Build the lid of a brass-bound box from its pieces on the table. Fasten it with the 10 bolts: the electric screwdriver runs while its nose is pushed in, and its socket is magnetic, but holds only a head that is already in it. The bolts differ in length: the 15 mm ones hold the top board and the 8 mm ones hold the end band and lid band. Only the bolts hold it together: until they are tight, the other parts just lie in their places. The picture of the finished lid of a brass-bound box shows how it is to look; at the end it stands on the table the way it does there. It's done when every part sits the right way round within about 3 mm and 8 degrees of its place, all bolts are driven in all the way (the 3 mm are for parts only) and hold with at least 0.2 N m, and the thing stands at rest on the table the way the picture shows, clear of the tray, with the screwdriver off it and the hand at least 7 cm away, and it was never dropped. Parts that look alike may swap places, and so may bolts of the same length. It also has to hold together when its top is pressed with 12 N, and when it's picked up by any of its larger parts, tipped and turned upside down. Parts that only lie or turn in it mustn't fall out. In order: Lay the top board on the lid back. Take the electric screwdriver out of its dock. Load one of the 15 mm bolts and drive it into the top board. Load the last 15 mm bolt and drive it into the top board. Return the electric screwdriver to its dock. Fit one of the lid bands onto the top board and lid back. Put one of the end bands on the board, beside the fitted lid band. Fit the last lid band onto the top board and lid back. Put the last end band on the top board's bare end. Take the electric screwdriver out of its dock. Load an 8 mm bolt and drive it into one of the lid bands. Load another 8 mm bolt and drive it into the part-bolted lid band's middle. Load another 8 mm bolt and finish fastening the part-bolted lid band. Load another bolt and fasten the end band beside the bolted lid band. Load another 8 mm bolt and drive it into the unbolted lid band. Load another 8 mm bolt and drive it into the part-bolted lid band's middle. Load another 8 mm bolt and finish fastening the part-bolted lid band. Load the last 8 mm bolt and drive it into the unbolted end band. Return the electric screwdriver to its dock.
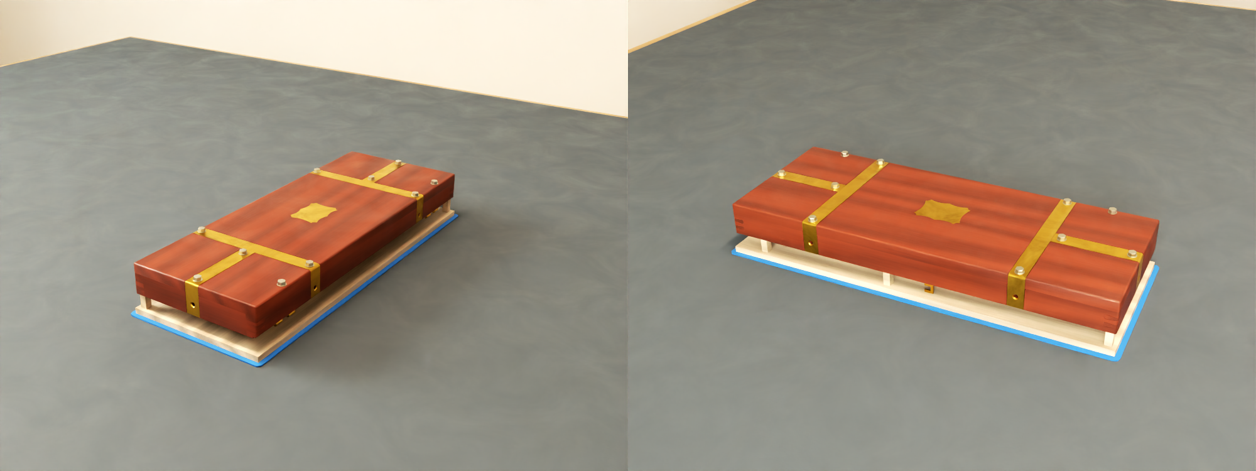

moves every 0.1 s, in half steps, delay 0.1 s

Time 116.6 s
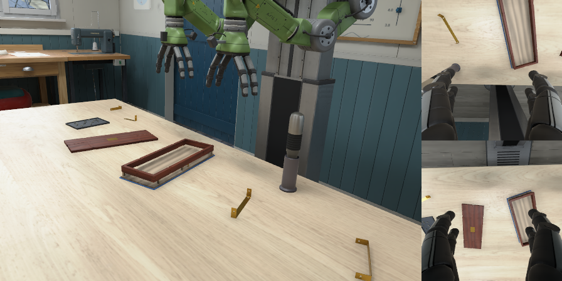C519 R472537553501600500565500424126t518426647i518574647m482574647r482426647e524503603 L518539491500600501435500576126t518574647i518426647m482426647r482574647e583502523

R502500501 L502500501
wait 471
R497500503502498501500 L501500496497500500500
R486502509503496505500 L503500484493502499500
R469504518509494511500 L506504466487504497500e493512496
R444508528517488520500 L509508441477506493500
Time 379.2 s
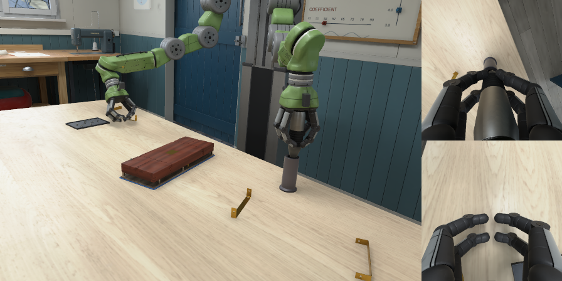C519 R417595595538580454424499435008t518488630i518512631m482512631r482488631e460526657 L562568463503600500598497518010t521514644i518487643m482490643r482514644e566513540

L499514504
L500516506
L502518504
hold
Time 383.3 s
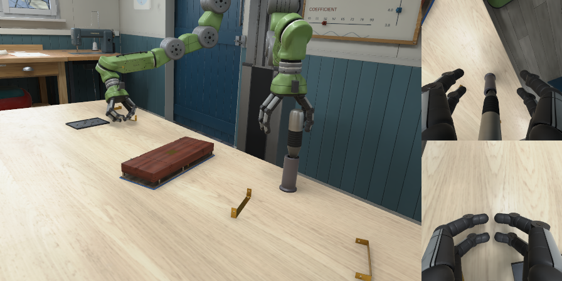C519 R417595595538580454424499435008t518488630i518512631m482512631r482488631e460526657 L558563480503600500598497518100t519558647i518442647m482442647r482558647e565517556

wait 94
Lt500501500i500499500m500499500r500501500
Lt500505501i500496501m500495501r500504501
Lt500510501i500490501m500490501r500510501
Lt500511501i500487500m500486500r500513500
Lt500510499i500489499m500489499r500511499
Lt500507499
hold
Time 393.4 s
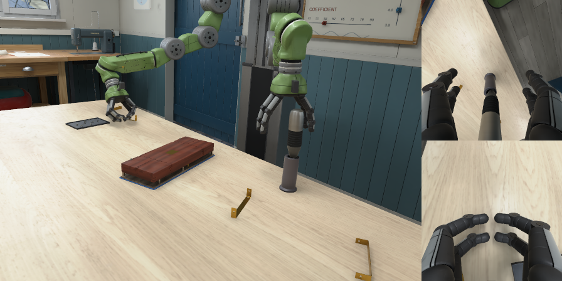C519 R417595595538580454424499435008t518488630i518512631m482512631r482488631e460526657 L558563480503600500598497518125t519570648i518429647m482428647r482571647e565517556

Li500499500r500501500
hold
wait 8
R500496503 L500496503
R500490503 L500490503
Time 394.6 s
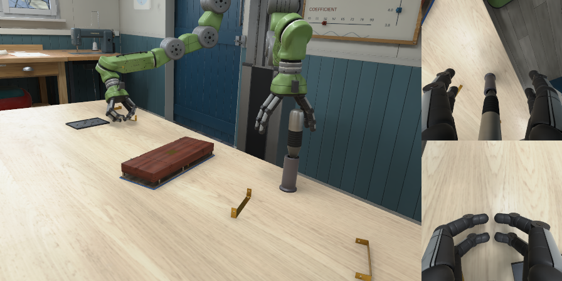C519 R417595595538580454424499435008t518488630i518512631m482512631r482488631e460526657 L558563480503600500598497518126t519574647i518426646m482427647r482574646e565517556

R502480501 L500480503e500496494
R502472501 L503472503
R502472501 L503474503
R500480503 L502480504
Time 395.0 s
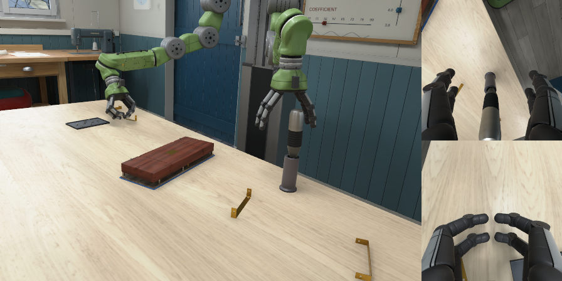C519 R417592595538581454424499435008t518488630i518512631m482512631r482488631e461525657 L558559480503600499598497518126t519574647i518426646m482427647r482574646e565516555

R500488503 L500486503
hold
hold
hold
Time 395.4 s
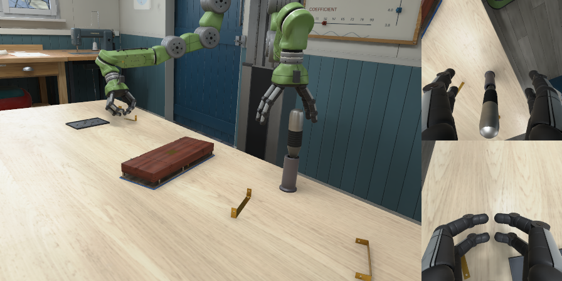C519 R417589596538580454424499435008t518488630i518512631m482512631r482488631e461524658 L559557480503600499598497518126t519574647i518426646m482427647r482574646e565514555

hold
hold
B501502500
B504507500
B509515500
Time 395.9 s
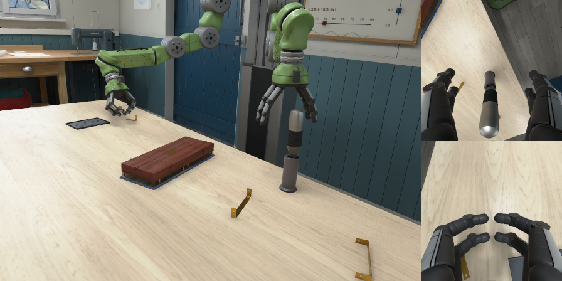C519 R417589595538580454424499435008t518488630i518512631m482512631r482488631e461524657 L559556480503600499598497518126t519574647i518426646m482427647r482574646e565514555

B515524500
B520533500
B525540500
B529546499
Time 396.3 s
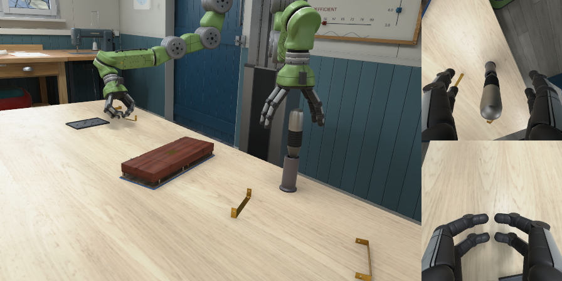C519 R418589582538580454424499435008t518488630i518512631m482512631r482488631e463524646 L560556467503600499598497518126t519574647i518426646m482427647r482574646e567514543

B532550499
B534554500
B535556500
B536558499
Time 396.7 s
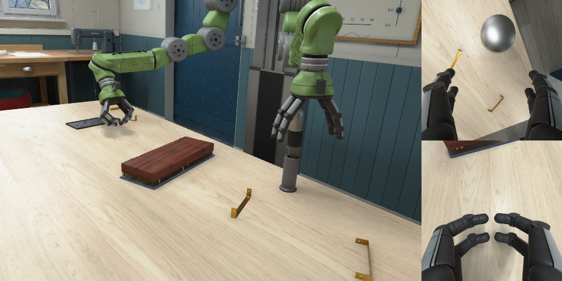C519 R422589556538580454424499435008t518488630i518512631m482512631r482488631e466524621 L564556441503600499598497518126t519574647i518426646m482427647r482574646e570514518

B535557499
B535556500
B533553500
B530549500
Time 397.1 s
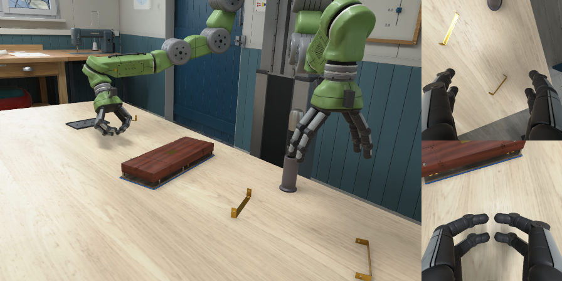C519 R427589527538581454423499436008t518488630i518512631m482512631r482488631e471524593 L568557411503600500598497518126t519574647i518426646m482427647r482574646e574514489

B527543500
B523536499
B518529499
B513521500
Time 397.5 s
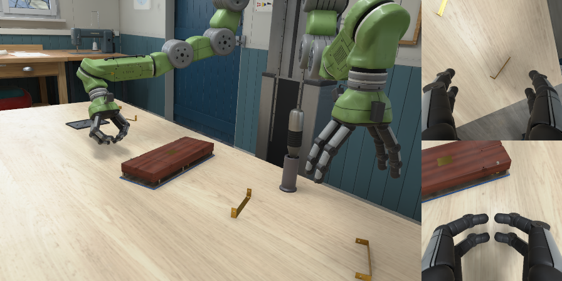C519 R429589506538581454423500436008t518488630i518512631m482512631r482488631e474524570 L571557390503600500598497518126t519574647i518426646m482427647r482574646e577514467

B508513500
hold
hold
hold
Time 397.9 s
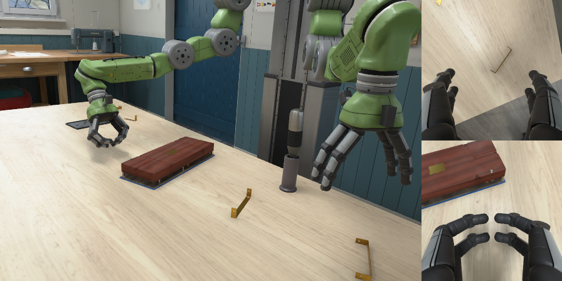C519 R430589501538581454423500436008t518488630i518512631m482512631r482488631e475524563 L572557385503600500598497518126t519574647i518426646m482427647r482574646e578514460

hold
hold
hold
hold
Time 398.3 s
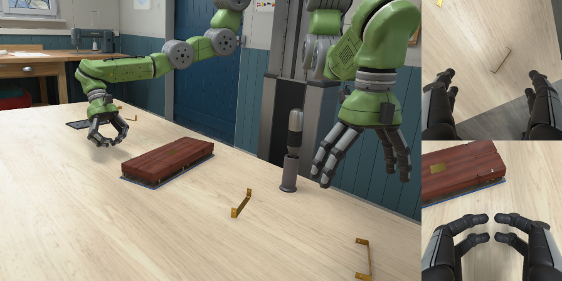C519 R430589501538580454423499436008t518488630i518512631m482512631r482488631e475524563 L571557386503600500598497518126t519574647i518426646m482427647r482574646e578514460

hold
hold
hold
hold
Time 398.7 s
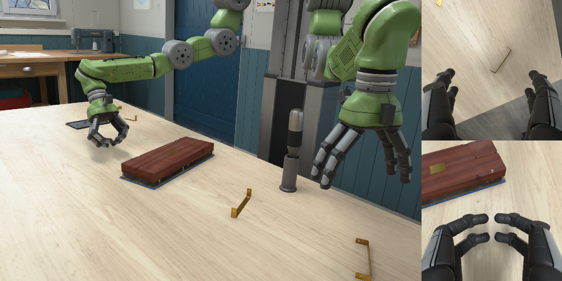C519 R430589501538580454423499436008t518488630i518512631m482512631r482488631e475524563 L571557386503600500598497518126t519574647i518426646m482427647r482574646e578514460

hold
hold
hold
hold
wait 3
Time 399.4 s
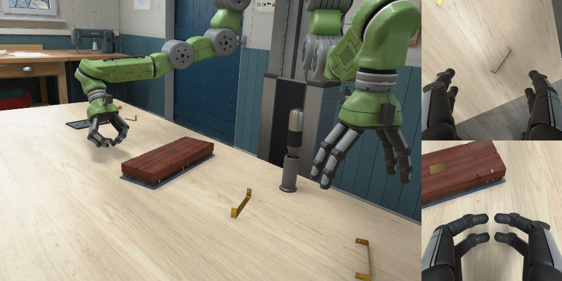C519 R430589501538580454423499436008t518488630i518512631m482512631r482488631e475524563 L571557386503600500598497518126t519574647i518426646m482427647r482574646e578514460

hold
L500500503500498500500t500495500i500505500m500504500r500495500
L503504503500490500500t500490500i500510500m500510500r500490500
L506510502499478502500t500488500i500512500m500512500r500488500
L507518504497464500500t500490500i500511500m500511500r500489500
L509524505497452500500t500493500i500511500m500511500r500489500
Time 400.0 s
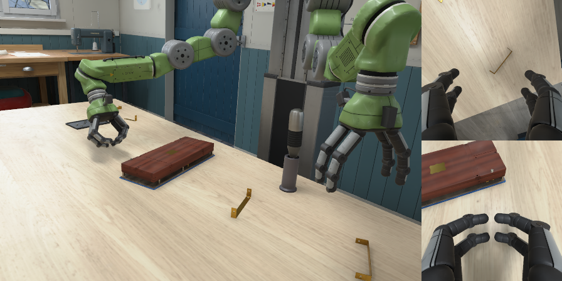C519 R430589501538580454423499436008t518488630i518512631m482512631r482488631e475524563 L572558386503600500597498526113t519565647i518436647m482436647r482564647e578515460

L510528504499444502500t500495500i500511500m500511500r500489500
L510530504499440502500t500495500i500511500m500511500r500489500
L512532505497440500500t500494500i500511499m500511499r500489499
L513532503497440500500t500492499i500512494m500511494r500488494
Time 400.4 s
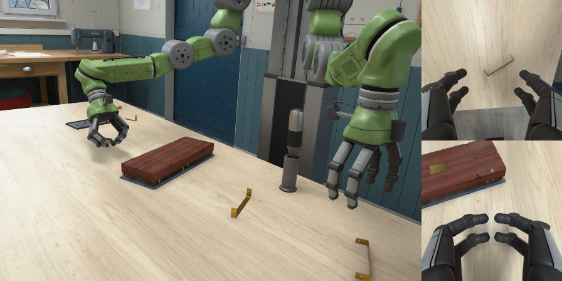C519 R430589501538580454423499436008t518488630i518512631m482512631r482488631e475524563 L574565386502600500575498566089t519556647i518450647m482450647r482550647e580517462

L513532503497440500500t500492500i500512490m500512490r500488490
L511532502497440500500t500491499i500513485m500513485r500487485
L511532502497440500500t500491495i500511489m500511489r500489489
L511532502499438502500t500491492i500510494m500510494r500490494e504514501
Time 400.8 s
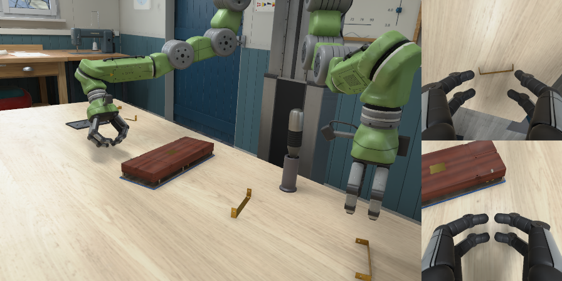C519 R430589501538580454423499436008t518488630i518512631m482512631r482488631e475524563 L576572386502600500543499590066t519547647i518465637m482465637r482535637e581518463

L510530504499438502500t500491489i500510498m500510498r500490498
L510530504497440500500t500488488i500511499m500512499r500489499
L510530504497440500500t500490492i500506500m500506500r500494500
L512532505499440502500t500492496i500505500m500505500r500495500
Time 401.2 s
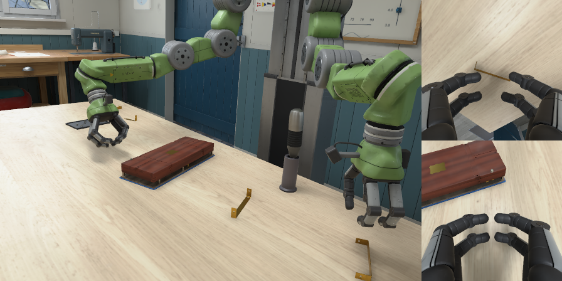C519 R430589501538580454423499436008t518488630i518512631m482512631r482488631e475524563 L578579387502600500498500600040t519534635i518477631m482477631r482523631e582520463

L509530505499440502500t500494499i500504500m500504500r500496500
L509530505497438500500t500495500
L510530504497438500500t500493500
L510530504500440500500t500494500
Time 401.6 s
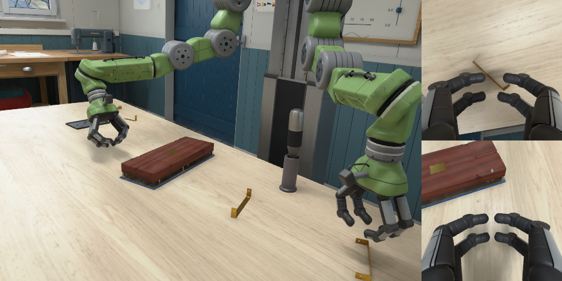C519 R430589501538580454423499436008t518488630i518512631m482512631r482488631e475524563 L580586387501600500454501589025t519524631i518483631m482483631r482517631e583521464

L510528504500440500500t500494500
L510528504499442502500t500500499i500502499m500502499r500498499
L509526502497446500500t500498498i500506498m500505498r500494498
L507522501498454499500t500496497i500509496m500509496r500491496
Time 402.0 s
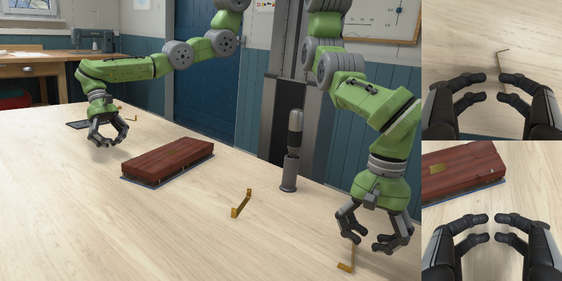C519 R430589501538580454423499436008t518488630i518512631m482512631r482488631e475524563 L582593387500600501419500559018t519518631i518484630m482484631r482516630e584522464

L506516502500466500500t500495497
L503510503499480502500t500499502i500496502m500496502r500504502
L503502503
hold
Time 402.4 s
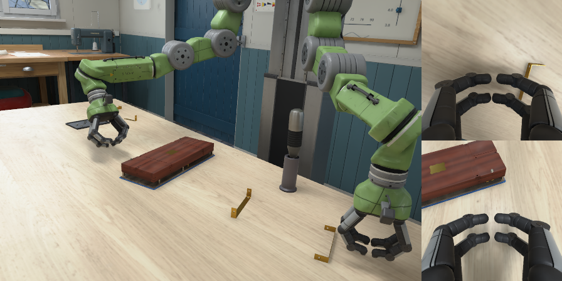C519 R430589501538580454423499436008t518488630i518512631m482512631r482488631e475524563 L583597387500600501407500536007t519514628i518491628m482491628r482509628e584522463

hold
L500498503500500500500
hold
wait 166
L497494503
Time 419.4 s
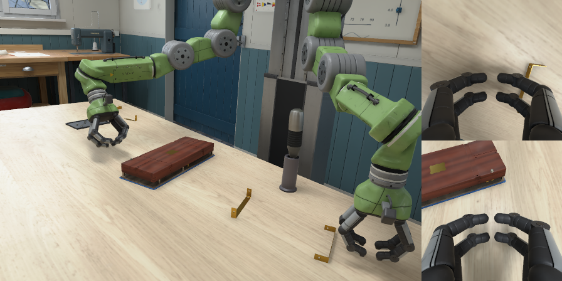C519 R430589501538580454423499436008t518488630i518512631m482512631r482488631e475524563 L583597387500600500406500535015t519516631i518485631m482484631r482516631e584522463

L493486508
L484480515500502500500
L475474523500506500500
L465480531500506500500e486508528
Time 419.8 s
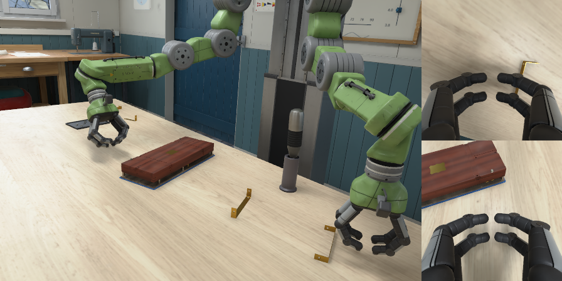C519 R430589501538580454423499436008t518488630i518512631m482512631r482488631e475524563 L581594389500600500407500536015t519516631i518484631m482484631r482516631e583522465

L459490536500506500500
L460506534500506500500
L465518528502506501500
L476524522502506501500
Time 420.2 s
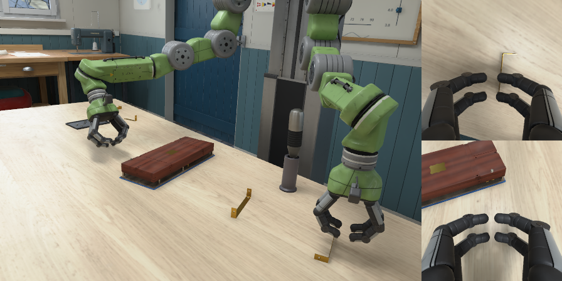C519 R430589501538580454423499436008t518488630i518512631m482512631r482488631e475525563 L572594396500600500409501541015t519516631i518484631m482484631r482516631e581524472

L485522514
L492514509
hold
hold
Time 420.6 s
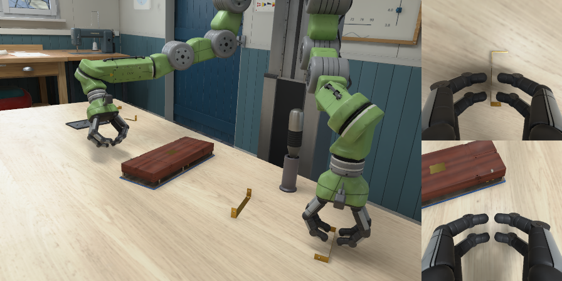C519 R430589501538580454423499436008t518488630i518512631m482512631r482488631e475525563 L569598398500600500410500543015t519516631i518484631m482484631r482516631e580525474

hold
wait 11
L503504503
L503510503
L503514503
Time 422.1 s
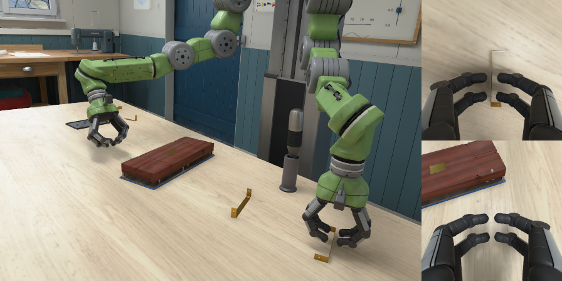C519 R430589501538580454423499436008t518488630i518512631m482512631r482488631e475525563 L569599398500600500410500543015t519516631i518484631m482484631r482516631e580526474

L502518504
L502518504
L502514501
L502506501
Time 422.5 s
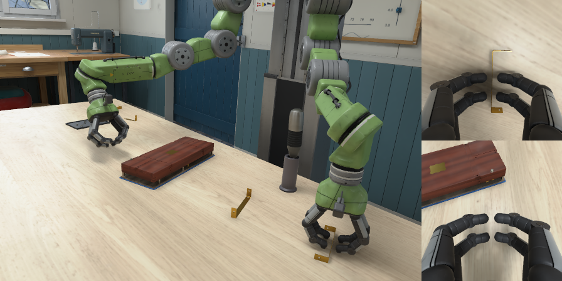C519 R430589501538580454423499436008t518488630i518512631m482512631r482488631e475525563 L570603399500600500410500543015t519516631i518484631m482484631r482516631e580527474

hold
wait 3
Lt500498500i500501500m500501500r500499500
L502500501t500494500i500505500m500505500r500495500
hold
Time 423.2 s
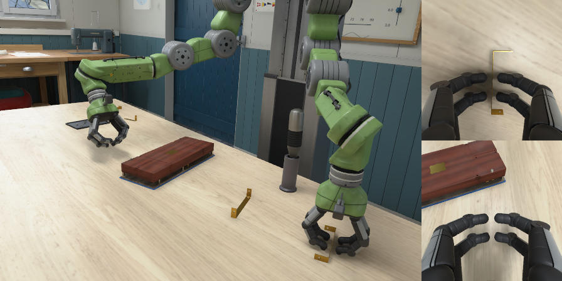C519 R430589501538580454423499436008t518488630i518512631m482512631r482488631e475525563 L570603399500600500410500543015t519515631i518485631m482484631r482515631e580527474

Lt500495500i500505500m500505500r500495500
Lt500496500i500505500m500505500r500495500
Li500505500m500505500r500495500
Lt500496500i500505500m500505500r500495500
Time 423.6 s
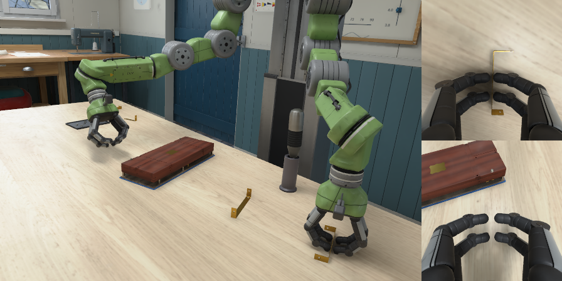C519 R430589501538580454423499436008t518488630i518512631m482512631r482488631e475525563 L570603399500600500410500543003t519509631i518490631m482490631r482510631e580527474

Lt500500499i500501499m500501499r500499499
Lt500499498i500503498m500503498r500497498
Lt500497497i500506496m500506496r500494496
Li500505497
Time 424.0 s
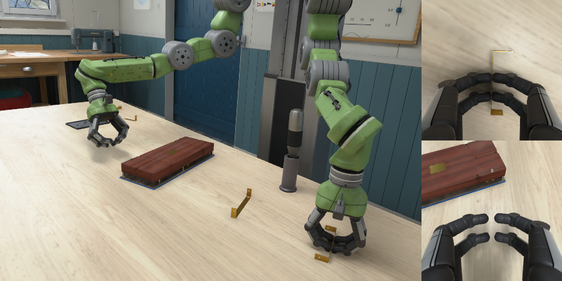C519 R430589501538580454423499436008t518488630i518512631m482512631r482488631e475525563 L570603399500600500410500543000t519508631i518493630m482493631r482507631e580528474

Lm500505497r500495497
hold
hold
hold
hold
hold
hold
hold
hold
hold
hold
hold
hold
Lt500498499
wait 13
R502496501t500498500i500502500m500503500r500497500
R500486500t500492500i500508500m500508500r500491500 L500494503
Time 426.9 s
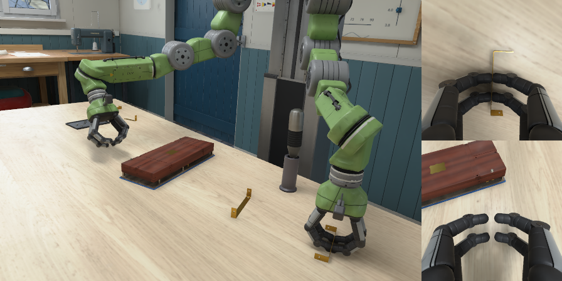C519 R430589501538580454423499436008t518488630i518512631m482512631r482488631e475525563 L570603399500600500410500543000t519507630i518494630m482494630r482506630e580528474

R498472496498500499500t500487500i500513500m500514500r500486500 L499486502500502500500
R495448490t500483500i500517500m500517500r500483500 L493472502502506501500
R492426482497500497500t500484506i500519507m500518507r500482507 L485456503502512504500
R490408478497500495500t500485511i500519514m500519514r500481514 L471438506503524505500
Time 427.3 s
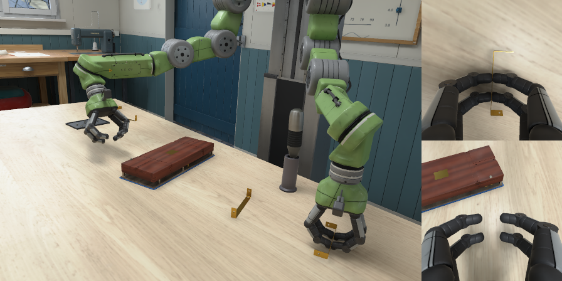C519 R429583500538580454423499436032t518475631i518523631m482524631r482476631e474522563 L569600399500600501410499544000t519507630i518494630m482494630r482506630e580526474

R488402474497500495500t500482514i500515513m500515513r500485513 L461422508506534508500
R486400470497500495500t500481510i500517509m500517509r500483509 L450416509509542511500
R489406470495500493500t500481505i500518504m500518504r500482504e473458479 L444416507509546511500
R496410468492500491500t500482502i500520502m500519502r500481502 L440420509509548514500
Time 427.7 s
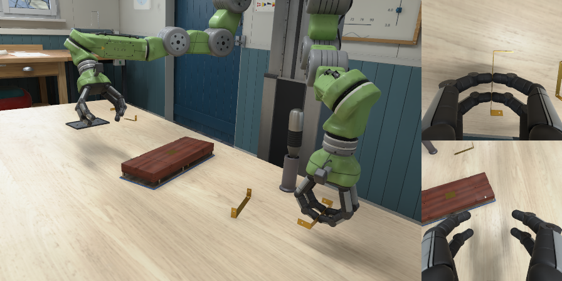C519 R427563494541578452423501436077t518453645i518545645m482546645r482454645e470511560 L561585400495600505423493564000t519507630i518494630m482494630r482506630e578520473

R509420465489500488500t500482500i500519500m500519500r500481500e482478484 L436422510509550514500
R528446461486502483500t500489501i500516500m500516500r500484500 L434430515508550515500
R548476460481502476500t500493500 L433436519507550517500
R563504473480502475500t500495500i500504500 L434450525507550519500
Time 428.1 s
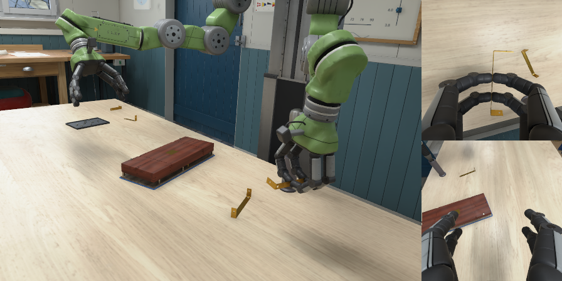C519 R429546486547570446423503437123t518431647i518570647m482570647r482430647e468506557 L547569403489599513453483586000t519507630i518494630m482494630r482506630e574511469

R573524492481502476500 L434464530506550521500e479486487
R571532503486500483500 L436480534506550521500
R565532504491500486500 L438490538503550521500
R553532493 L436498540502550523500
